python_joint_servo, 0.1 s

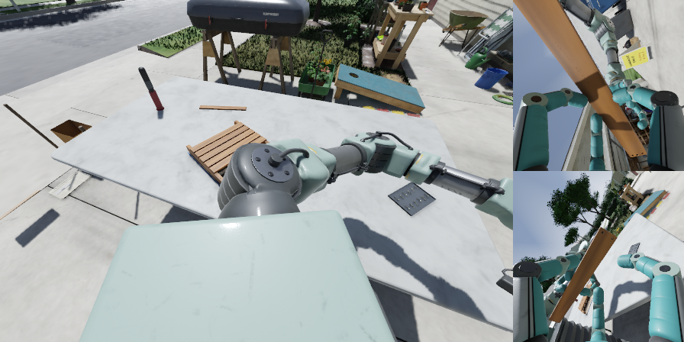R joints 46 44 -38 93 -56 55 -85, 565 -119 1040, 24 97 6, 1 5 -100, 62, tips 0 -39 141, 33 20 141, -34 20 141. L joints 68 30 -68 89 -44 61 86, 482 -58 1061, -26 -97 0, 0 0 -100, 36, tips 0 30 133, 19 -15 131, -19 -15 131. Torso joints 313. Base. Head 85 50. Camera 33 75 1343, 5 63 -77, 100 -9 0
right.servo_j([0.803, 0.773, -0.667, 1.620, -0.985, 0.955, -1.481])
right.gripper.move(0.062)
right.move_thumb(0.000, -0.039, 0.141)
right.move_index(0.033, 0.020, 0.141)
right.move_middle(-0.034, 0.020, 0.141)
left.servo_j([1.192, 0.523, -1.186, 1.551, -0.761, 1.064, 1.502])
left.gripper.move(0.036)
left.move_thumb(0.000, 0.030, 0.133)
left.move_index(0.019, -0.015, 0.131)
left.move_middle(-0.019, -0.015, 0.131)
torso.move(0.313)
base.move(0.000, 0.000, 0.000)
head.move(1.485, 0.881)

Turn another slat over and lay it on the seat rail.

right.servo_j([0.740, 0.793, -0.649, 1.737, -0.977, 0.867, -1.436])
right.move_middle(-0.033, 0.020, 0.141)
left.servo_j([1.192, 0.524, -1.186, 1.553, -0.761, 1.063, 1.503])
left.gripper.move(0.021)
left.move_thumb(0.000, 0.022, 0.130)
left.move_index(0.017, -0.009, 0.129)
left.move_middle(-0.018, -0.009, 0.129)
